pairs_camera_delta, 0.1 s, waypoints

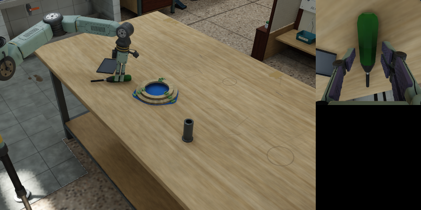R -202 -156 1618, -19 79 59, 17 62 -77, 50. Base. Camera 927, 0 -78 -62

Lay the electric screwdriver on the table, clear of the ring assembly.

position x=+1 y=-41 z=-31 rotation rx=+0.0 ry=+0.0 rz=-0.5 | base forward=+0 left=+0 turn_left=+0.0
